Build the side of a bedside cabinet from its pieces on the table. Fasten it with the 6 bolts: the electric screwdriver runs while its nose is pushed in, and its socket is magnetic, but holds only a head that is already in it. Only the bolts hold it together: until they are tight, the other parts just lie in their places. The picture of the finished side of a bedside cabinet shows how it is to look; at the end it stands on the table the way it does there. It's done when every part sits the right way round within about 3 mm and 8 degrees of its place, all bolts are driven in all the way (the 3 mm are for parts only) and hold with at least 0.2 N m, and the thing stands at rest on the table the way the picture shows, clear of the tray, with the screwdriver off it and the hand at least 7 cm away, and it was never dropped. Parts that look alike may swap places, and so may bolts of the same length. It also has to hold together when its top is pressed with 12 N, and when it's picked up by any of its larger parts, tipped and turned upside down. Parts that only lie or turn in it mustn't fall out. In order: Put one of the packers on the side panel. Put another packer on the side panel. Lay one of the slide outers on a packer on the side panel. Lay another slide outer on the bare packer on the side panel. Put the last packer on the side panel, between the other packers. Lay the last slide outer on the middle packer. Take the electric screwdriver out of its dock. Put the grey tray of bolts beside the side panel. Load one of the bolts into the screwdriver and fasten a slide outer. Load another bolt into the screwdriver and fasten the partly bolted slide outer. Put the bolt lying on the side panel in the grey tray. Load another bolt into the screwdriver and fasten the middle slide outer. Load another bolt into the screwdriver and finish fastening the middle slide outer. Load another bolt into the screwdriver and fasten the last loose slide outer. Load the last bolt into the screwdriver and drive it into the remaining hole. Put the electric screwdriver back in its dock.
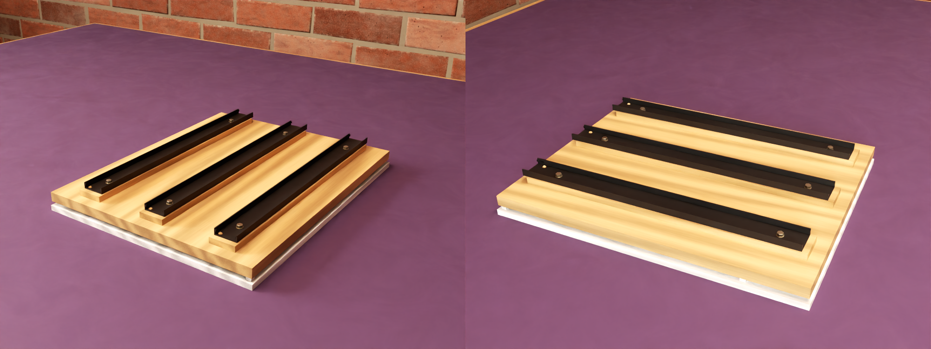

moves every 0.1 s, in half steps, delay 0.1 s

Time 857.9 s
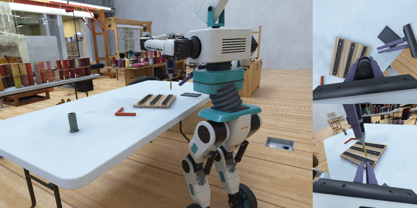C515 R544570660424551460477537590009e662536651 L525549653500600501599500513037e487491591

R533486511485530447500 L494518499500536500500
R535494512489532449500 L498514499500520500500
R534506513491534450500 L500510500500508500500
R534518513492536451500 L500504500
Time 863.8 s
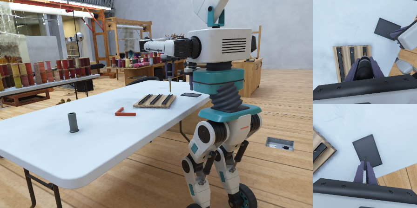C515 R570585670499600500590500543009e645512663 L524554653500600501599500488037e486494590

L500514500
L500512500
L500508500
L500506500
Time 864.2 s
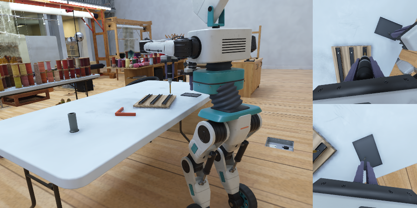C515 R570585670499600500590500543009e645512663 L524558653500600501599500488037e486496590

L500506500
L499502502
L496502502
L498498499
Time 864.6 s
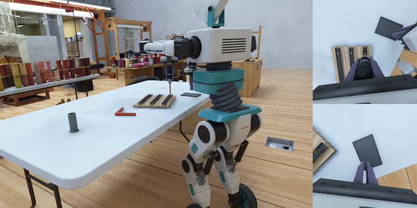C515 R570585670499600500590500543009e645512663 L524559653500600501599500488037e486496590

L501496494
L505496496
L504496500
L502498504
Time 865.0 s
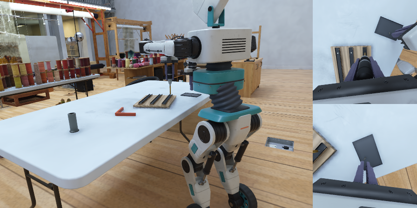C515 R570585670499600500590500543009e645512663 L524559653500600501599500488037e486496590

L499498506
L496498502
L494498499
L497496493
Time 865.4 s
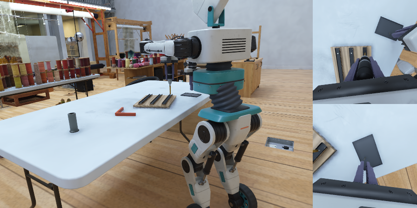C515 R570585670499600500590500543009e645512663 L524559654500600500599500488037e486496590

L502496492
L508498498
L507498504
L502500504
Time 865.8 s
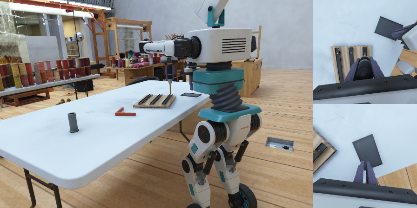C515 R570585670499600500590500543009e645512663 L524559653500600501599501488037e486496590

L497500501
hold
L498498499
L500498500
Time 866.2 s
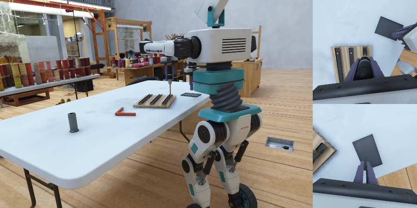C515 R570585670499600500590500543009e645512663 L524560653500600501599500488037e486497590

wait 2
L500500500
L500502500
L500504500
L496502502
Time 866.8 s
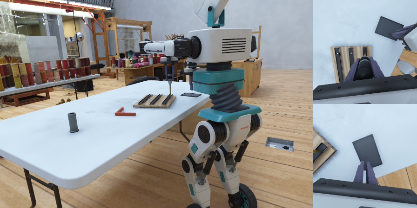C515 R570585670499600500590500543009e645512663 L524560653500600501599500488037e486497590

L497502501
L500502496
L503502495
L502502504
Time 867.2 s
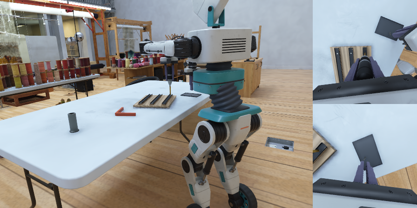C515 R570585670499600500590500543009e645512663 L524560653500600501599500488037e486497590

L499502506
L497502498
L497502493
L499502497
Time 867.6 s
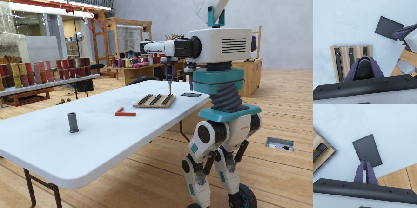C515 R570585670499600500590500543009e645512663 L524560653500600500599500488037e486497590

L502502501
hold
hold
hold
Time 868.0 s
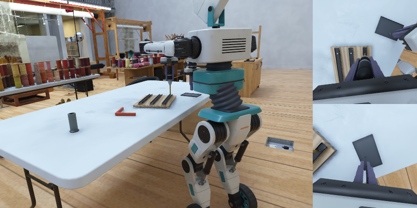C515 R570585670499600500590500543009e645512663 L524560653500600501599500488037e486497590

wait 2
L500504500
L500506500
L500506500
L500506500
